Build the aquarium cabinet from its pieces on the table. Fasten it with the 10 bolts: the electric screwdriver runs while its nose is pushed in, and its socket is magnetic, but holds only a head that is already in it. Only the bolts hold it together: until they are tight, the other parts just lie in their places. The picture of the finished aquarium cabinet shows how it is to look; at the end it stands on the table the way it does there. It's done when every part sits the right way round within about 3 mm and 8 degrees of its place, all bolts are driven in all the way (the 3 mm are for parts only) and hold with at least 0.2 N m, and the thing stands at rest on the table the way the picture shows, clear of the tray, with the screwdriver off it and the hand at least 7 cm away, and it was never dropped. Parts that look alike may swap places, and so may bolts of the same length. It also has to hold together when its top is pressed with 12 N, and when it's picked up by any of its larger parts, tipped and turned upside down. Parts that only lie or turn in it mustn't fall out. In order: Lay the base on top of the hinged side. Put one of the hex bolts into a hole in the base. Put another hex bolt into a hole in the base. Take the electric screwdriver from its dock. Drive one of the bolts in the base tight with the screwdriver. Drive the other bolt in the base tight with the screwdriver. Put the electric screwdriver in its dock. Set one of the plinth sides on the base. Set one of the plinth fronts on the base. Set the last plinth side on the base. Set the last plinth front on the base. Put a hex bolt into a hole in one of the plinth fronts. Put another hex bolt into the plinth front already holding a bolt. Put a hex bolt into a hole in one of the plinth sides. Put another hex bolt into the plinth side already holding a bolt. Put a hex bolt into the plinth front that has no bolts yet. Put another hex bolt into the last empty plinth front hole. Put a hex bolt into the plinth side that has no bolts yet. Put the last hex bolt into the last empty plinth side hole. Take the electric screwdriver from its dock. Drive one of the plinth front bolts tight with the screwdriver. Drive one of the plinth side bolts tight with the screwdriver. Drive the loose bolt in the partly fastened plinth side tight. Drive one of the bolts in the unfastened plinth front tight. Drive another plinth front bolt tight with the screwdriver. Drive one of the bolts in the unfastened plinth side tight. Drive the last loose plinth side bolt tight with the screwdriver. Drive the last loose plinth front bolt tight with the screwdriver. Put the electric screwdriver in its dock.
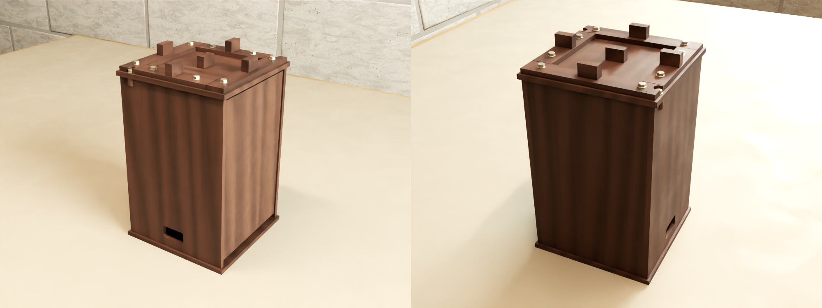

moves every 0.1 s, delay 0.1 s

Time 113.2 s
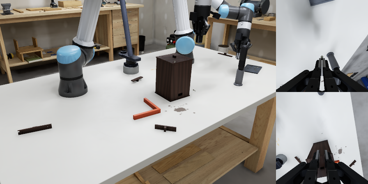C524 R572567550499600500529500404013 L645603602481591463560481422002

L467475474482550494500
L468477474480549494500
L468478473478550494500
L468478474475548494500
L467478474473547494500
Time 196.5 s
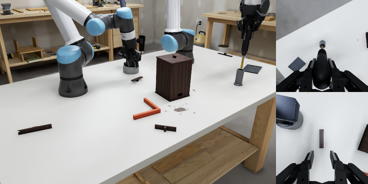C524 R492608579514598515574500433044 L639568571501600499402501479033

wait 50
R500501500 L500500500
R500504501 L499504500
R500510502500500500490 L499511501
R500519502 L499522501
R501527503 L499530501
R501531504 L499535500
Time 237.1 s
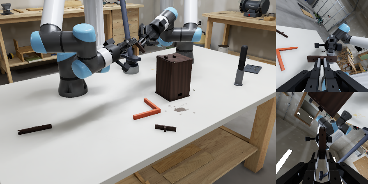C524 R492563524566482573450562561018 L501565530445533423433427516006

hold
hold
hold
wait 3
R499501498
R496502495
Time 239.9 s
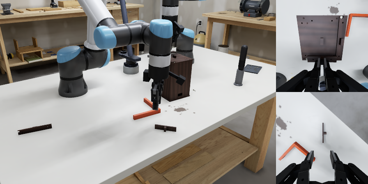C524 R515608460498600501474501404044 L535578552500600501413500450006

hold
R500499500499500500500
hold
R500500500
hold
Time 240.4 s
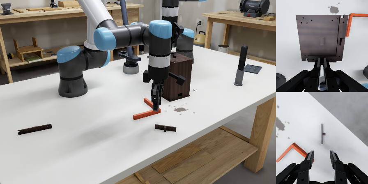C524 R515608460499600499474499403044 L535578552500600500413500450006

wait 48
R500502500
R501506500 L500501501
R501512500500500500471 L500502501
R500521500 L500502501
R499529500 L500502500
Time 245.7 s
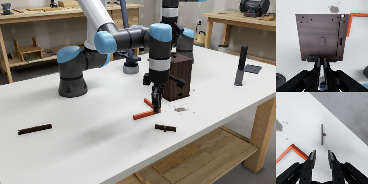C524 R515612460499600499474499403017 L535579552500600500413500450006

R500532499
R500528499 L500502499
R500522499 L500503500
R500515500 L500503501
R500510500 L500503501
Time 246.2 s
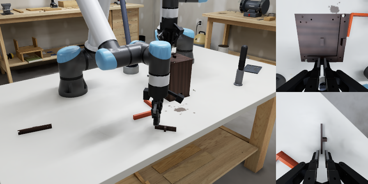C524 R515626460499600500474499403015 L535580552500600500413500450006

R500505500 L500502500
R499502500
hold
R500500500
hold
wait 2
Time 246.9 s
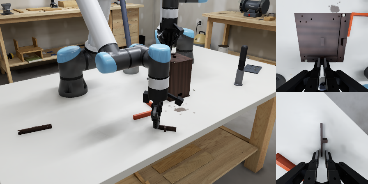C524 R515628460499600499474499403015 L535580552500600501413500450006

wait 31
R500500500500500500485
L500499500
L501496500500501500500
L501491500500506500500
L501487500500513500500
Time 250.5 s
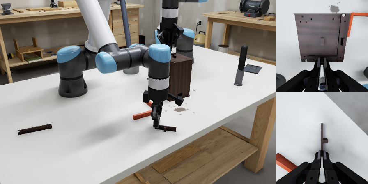C524 R515628460499600499474499403004 L535580552500600501413500450006

L500487499500523500500
L501489499500534500500
L501491499500543500500
L502494499500547500500
L502496499500549499500
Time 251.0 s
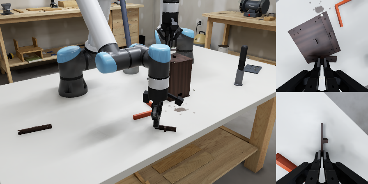C524 R515628460499600499474499403004 L536573552500600500400500499006

L502497499500549499500
L501497499500549500500
L501498499500549500500
L501498500500549500500
L501500500500549499500
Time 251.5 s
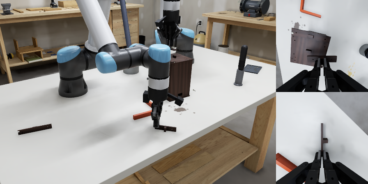C524 R515628460499600499474499403004 L537572551500600500439500579006

L500501500499549499500
L500502501499550500500
L499502501500549500500
L499503500500550499500
L498505500500547499500
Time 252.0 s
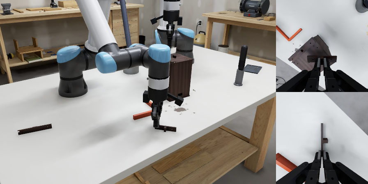C524 R515628460499600499474499403004 L537572551500600499527501596006

L498507500500544500500
L499509500500535500500
L499509500500526500500
L499508500500515500500
L499507500
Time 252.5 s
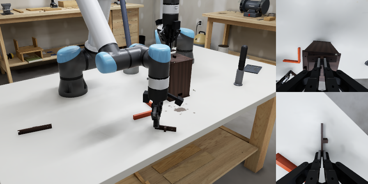C524 R515628460499600499474499403004 L536576551500600499584500554006

L500505500499501500500
hold
hold
hold
hold
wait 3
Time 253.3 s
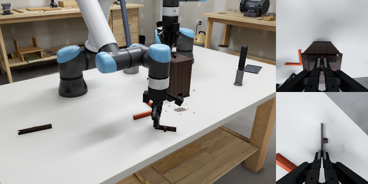C524 R515628460499600499474499403004 L536578551500600498586501550006

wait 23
L500500500501501500500
L500501500
L500503500501500500500
L500503500
L500503500
L500502500
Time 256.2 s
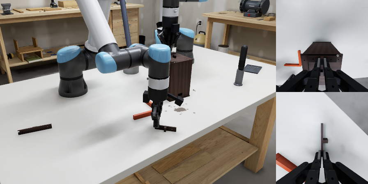C524 R515628460499600499474499403004 L536579551500600500587500550006

L499503499
L499503499
L499503500
L499502500
hold
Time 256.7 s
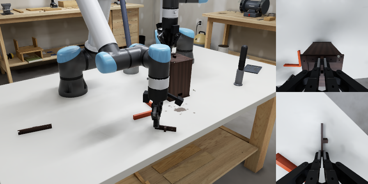C524 R515628460499600499474499403004 L536580551500600499587500550006

hold
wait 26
L499502500500500500514
R500497500 L499502500500500500510
R501493500
R500484502500497499500
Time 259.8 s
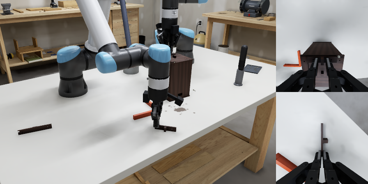C524 R515628460499600499474499403004 L535581551500600500587500550015

R499476504501492497500
R499466507501483493500 L501497500
R501461511501473489500 L501494500
R503456515499462484500 L500488495501497502500
R504454518497454480500 L500483488501493505500
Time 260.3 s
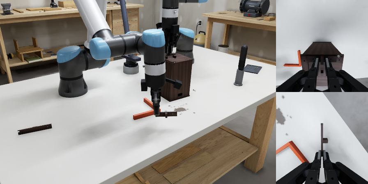C524 R515614463509600501498501400004 L536579551500600499587500550017

R505454520493452478500 L502481477502487509500
R505456520489453478500 L502481467504481513500
R506454519483454476500 L503483457506476517500
R506454516480456476500 L502484452506473519500
R506456515478459478500 L502485451507473519500
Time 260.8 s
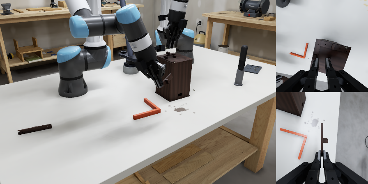C524 R518589473545589505570469436004 L536570537481598502568511573017

R507457516477463479500 L502484450508473520500
R508463514479470482500 L503483448509473521500
R508472511484479487500 L504483448510474521500
R507482506491488492500 L505485450510475520500
R505490502497495496500 L504487455509477519500
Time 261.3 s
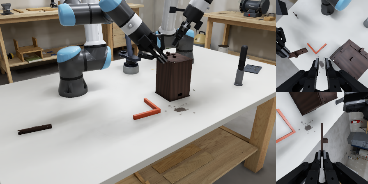C524 R522568481568573508573431503004 L537561509448585500519512597017

R503497500 L500491464508482516500
L496497474506487511500
L493501485503493506500
L495503493500497503500
L497503497
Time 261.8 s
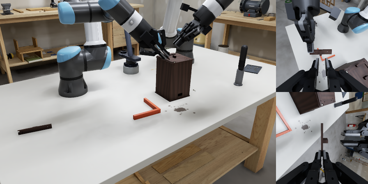C524 R523565481570571509570429508004 L536557493431572493489500599017

hold
hold
hold
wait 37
L499500500
L495504500
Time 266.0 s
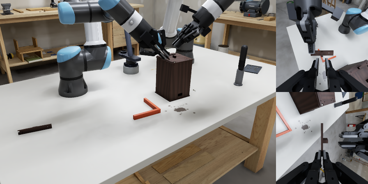C524 R523565481570571509570429508004 L535558492430571492488500599017

L490508499
L485513498
L483516498
L487513498
L494506498
